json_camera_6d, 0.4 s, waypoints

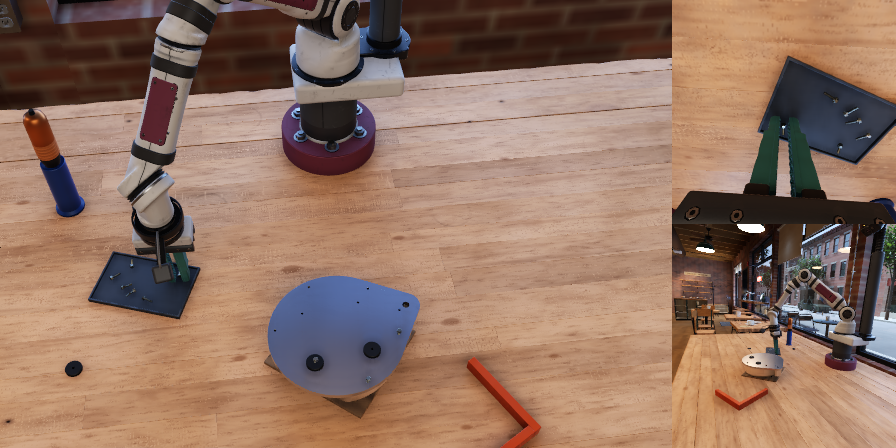R -246 78 1156, -1 52 85, -100 6 -5, 9. Camera 954, 0 -64 -77
{"arm": {"position": [-0.246, 0.078, 1.156], "rotation": [0.083, 0.850, -0.521, -0.996, 0.065, -0.053], "gripper": 0.009}}

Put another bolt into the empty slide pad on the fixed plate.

{"arm": {"position": [-0.246, 0.078, 1.156], "rotation": [0.083, 0.849, -0.521, -0.996, 0.065, -0.053], "gripper": 0.007}}
